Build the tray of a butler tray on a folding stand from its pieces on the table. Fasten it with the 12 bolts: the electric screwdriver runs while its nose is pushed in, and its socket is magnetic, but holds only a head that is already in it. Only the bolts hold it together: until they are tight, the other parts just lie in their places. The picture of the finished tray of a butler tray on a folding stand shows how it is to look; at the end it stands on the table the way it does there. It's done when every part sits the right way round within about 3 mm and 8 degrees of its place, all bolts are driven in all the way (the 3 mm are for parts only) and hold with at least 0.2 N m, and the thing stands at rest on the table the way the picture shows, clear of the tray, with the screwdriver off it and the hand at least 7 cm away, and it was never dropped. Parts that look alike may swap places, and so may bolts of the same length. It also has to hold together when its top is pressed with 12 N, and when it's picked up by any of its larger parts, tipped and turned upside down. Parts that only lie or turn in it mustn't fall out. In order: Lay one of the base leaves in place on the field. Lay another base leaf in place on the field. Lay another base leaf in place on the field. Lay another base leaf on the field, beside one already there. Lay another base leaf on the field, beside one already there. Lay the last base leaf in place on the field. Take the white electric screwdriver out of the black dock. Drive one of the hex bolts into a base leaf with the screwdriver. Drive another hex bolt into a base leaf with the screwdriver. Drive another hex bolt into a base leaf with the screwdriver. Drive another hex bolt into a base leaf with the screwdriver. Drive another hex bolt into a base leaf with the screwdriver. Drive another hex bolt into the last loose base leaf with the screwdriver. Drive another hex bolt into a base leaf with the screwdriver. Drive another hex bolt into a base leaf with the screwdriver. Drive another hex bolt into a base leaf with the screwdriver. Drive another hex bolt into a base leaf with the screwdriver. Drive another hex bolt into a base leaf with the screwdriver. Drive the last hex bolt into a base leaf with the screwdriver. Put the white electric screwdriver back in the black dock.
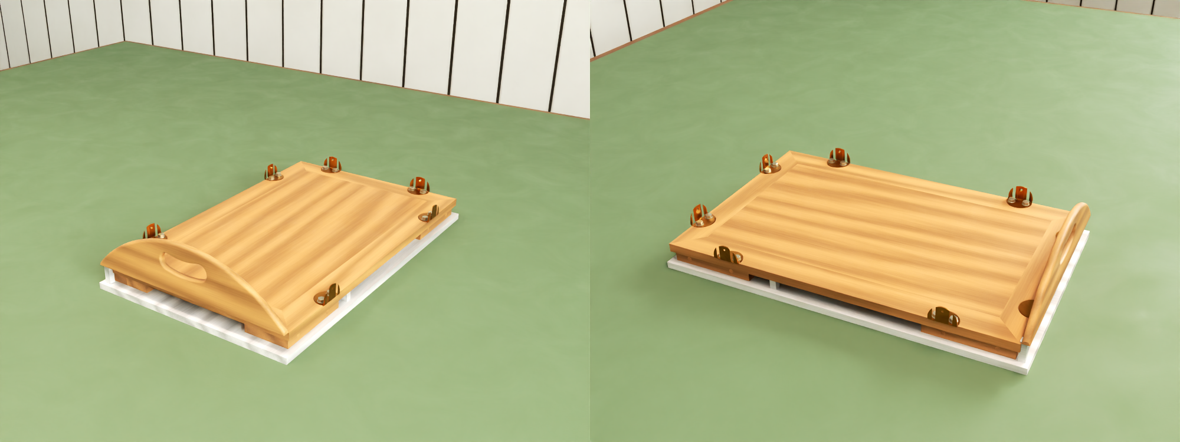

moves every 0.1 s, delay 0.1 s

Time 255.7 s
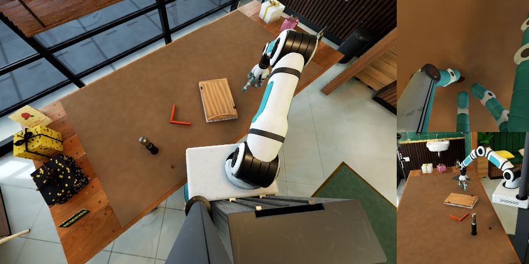C568 R599701421500600500472500596026t500479647i612464630m512517646r488517647l389464631e572578343

R501500499500518500500
R501499499500518500500
R501499498500518500500
R501500497500518500500
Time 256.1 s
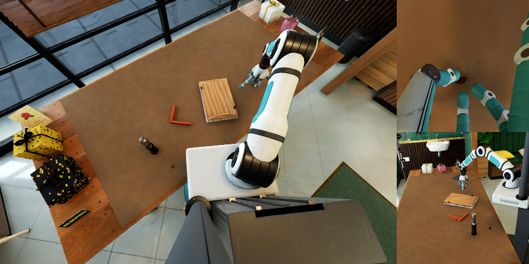C568 R600701420500600499499501600026t500479647i612464630m512517646r488517647l389464631e572578343

R501501498500518500500
R501501499500518500500
R502500499501518500500
R502500499501518500500
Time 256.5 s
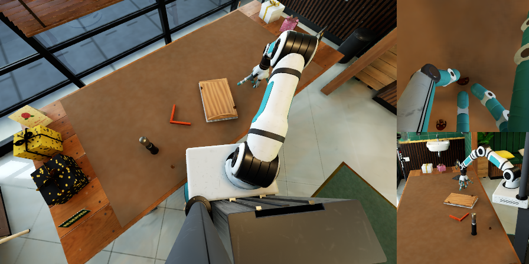C568 R601702420500600500527500596026t500479647i612464630m512517646r488517647l389464631e572579343

R501500498500517500500
R500503498500515500500
R500505499500511500500
R500505499500506500500
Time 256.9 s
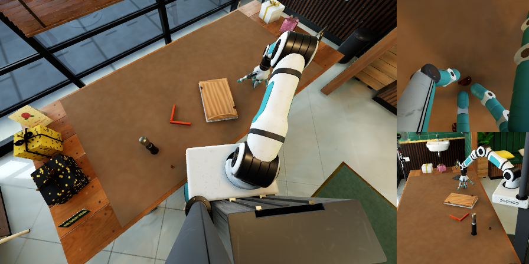C568 R601704420500600500548500588026t500479647i612464630m512517646r488517647l389464631e573580343

R499504500
R499503499
R500502499
hold
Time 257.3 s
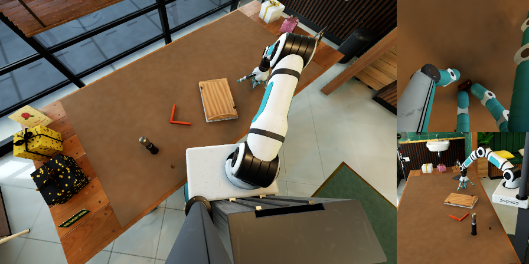C568 R601705420500600500549500587026t500479647i612464630m512517646r488517647l389464631e573581343

hold
Rt500502500i501499499m499499500r501498500l498500498
Rt500505500m497496500r503496500
Rt500505500r503496500
Rt500505500i501500499m497496500r503496500
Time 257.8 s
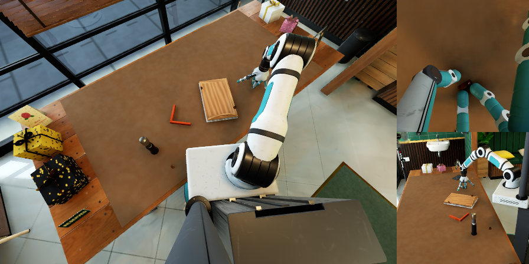C568 R601706420500600500549500587019t500483647i612463630m510515647r489514647l390464632e573581343

Rt500501499m500499499r501499499
Rt500505498i499501501m498496498r503496498l499499498
Rt500508496i497501503m496494497r504494497l502500501
Rt500509496i494502505m495494497r505494497l505501504
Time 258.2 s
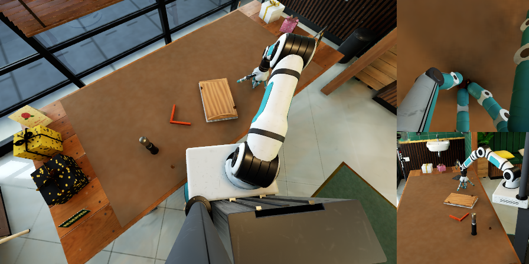C568 R601706420500600500549500587009t500488645i610464632m508511645r492510645l392465634e573581343

Ri493502506l505502504
Ri493502505m497497498r503497498l504501503
Ri494502505l502501502
hold
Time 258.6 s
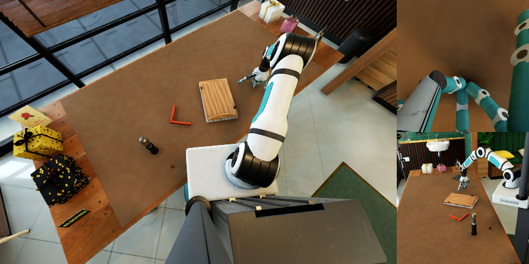C568 R601706420500600500549500587002t500493643i601467639m507507644r493507644l400467640e573581343

Ri495502503
Ri497501502
Rl501500500
Ri497501502
Ri498501501l502501501
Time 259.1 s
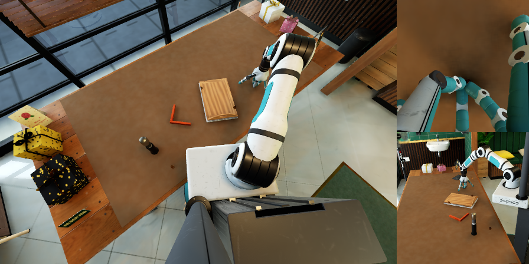C568 R601706420500600500549500587002t500493643i598468641m507507644r493507644l401468640e573581343

Rl505502503
Ri499500500l506502503
R500496499i498501501
R500493499i497501502l504501502
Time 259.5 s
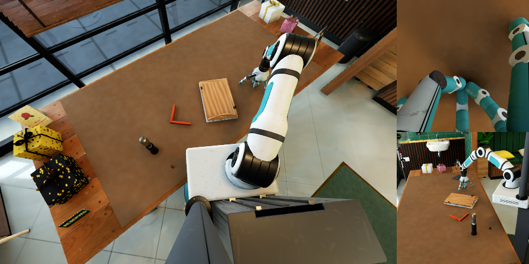C568 R601705420500600500549500587002t500493643i595469642m507507644r493507644l407470643e573581343

R501487499i496501502l504501502
R501484500
R500488500i499500500
Ri499500500
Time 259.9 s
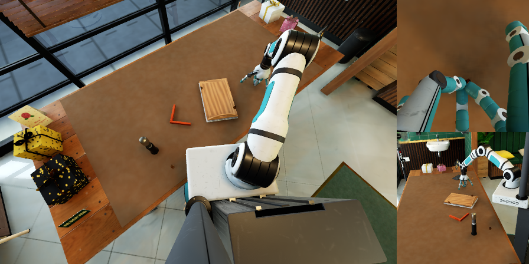C568 R601700420500600500549500587002t500493643i591470644m507507644r493507644l410471645e573578342

Ri498501501
hold
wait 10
R500497499
R500489499
